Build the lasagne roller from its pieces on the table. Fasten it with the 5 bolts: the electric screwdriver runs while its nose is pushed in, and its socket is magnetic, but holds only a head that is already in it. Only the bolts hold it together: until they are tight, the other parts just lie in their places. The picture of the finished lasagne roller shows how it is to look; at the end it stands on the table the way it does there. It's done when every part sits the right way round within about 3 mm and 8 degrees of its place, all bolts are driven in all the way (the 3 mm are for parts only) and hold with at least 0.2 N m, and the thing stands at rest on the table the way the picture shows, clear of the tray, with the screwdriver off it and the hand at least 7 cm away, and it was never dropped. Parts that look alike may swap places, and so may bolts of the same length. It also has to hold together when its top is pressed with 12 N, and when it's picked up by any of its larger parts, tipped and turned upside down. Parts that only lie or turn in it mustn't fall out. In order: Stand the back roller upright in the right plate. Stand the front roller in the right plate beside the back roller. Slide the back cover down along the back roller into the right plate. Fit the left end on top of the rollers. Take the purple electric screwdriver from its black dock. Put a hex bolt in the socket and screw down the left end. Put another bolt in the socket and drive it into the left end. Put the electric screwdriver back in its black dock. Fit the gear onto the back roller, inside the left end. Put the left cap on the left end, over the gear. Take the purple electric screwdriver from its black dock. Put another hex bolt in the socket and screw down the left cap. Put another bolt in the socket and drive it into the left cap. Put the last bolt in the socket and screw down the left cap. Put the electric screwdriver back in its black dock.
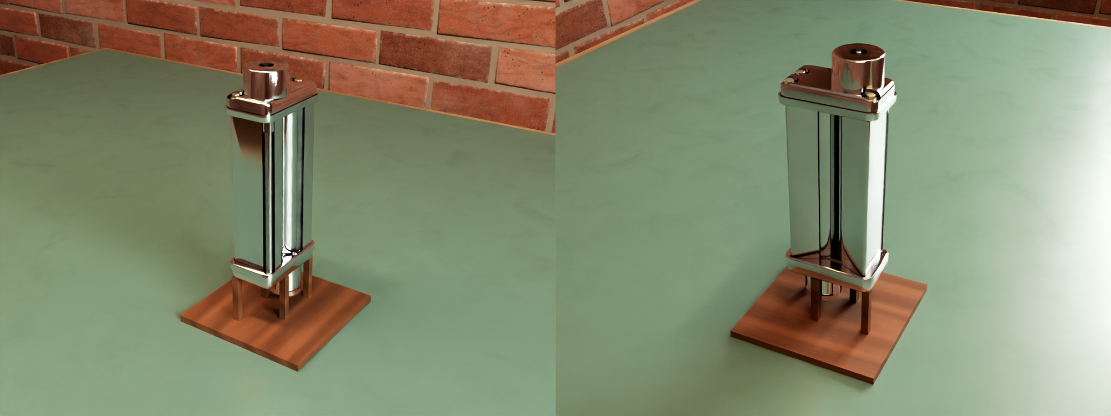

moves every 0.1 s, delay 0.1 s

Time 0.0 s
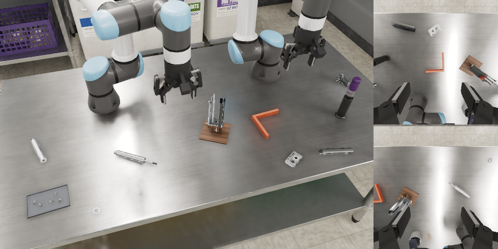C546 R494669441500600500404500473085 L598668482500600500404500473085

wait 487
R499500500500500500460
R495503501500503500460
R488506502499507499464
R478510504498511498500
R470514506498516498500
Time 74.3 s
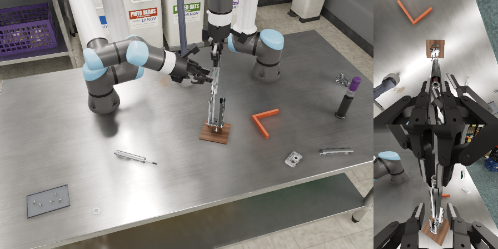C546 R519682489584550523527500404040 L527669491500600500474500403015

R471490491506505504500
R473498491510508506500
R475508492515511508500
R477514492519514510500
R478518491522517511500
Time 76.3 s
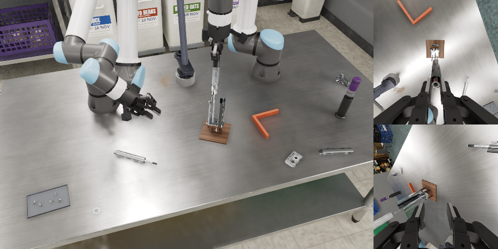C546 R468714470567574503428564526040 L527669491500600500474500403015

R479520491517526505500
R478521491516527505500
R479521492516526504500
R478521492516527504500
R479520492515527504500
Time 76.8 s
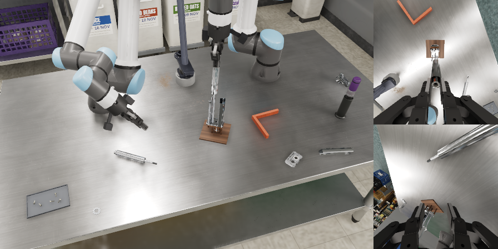C546 R456725465560580496450542576040 L527669491500600500474500403015

R479520491514527503500
R479521491514528502500
R479521491513528502500
R478521491513528502500
R479519492512527502500
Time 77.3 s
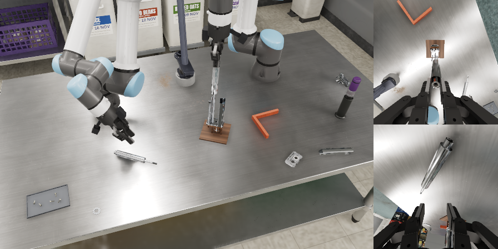C546 R445737460553584489495516599040 L527669491500600500474500403015

R482517494510524501500
R486514494507519501500
R490510496505514501500
R494505498503508500500
R498502499501503500500
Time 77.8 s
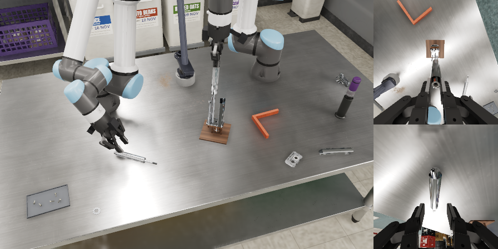C546 R436744457548587484531500595040 L527669491500600500474500403015

R500500500
hold
hold
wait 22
L500500501
L501502501
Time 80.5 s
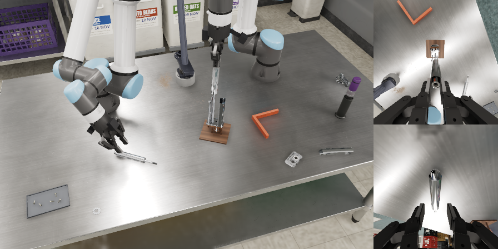C546 R436744457547587484532500595040 L527669491500600500474500403015

L501504501
L501504501
L500504501
L500504500
L500504500
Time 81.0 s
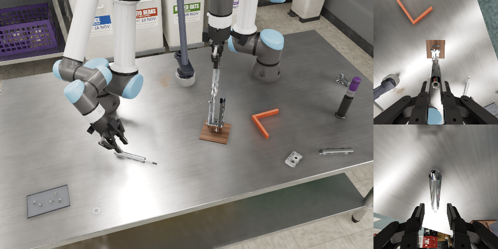C546 R436744457547587484532500595040 L528672491500600500474500403015

L501504500
L501504500
L500504500
L500504500
L500505500
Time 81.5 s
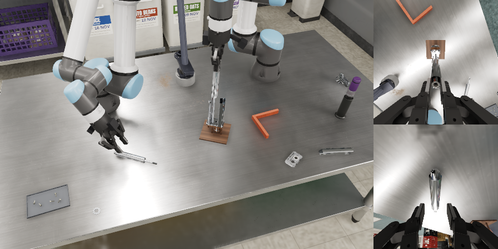C546 R436744457547587484532500595040 L528675491500600500474500403015

L500505500
L499504500
L499504500
L500500500
hold
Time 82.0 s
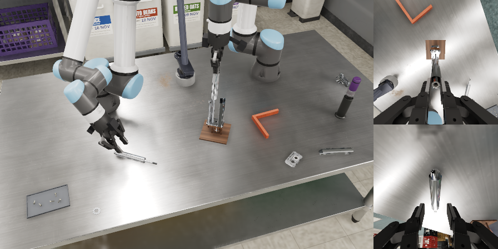C546 R436744457547587484532500595040 L528677491501600500474500403015

hold
hold
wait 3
L500501500500510500500
L500502500500529500500
L500503500500542500500
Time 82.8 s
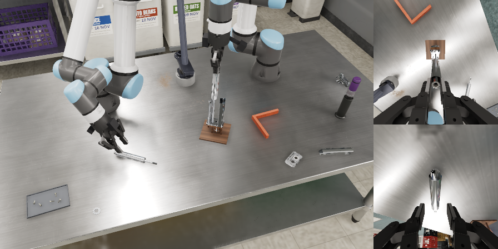C546 R436744457547587484532500595040 L528677491500600500468500405015

L500503500500545499500
hold
L500500500501488500500
L500501500501462500500
L500502500500454500500
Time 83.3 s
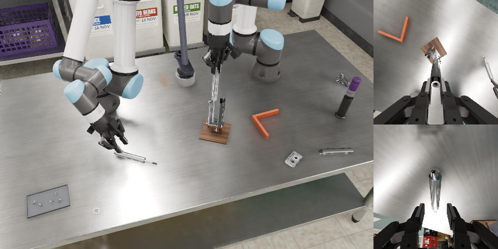C546 R436744457547587484532500595040 L528678491500600500431500428015

L500502501500454500500
L500501501500455500500
L500501500500455500500
L500501500500454500500
L500502500500474500500
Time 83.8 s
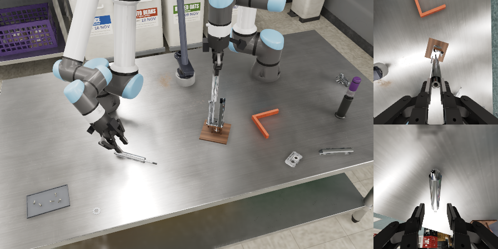C546 R436744457547587484532500595040 L528679491501600500510500401015

L500501500500511500500
L500501500500538500500
L500501500500545500500
L500501500500535500500
L500500500500517500500
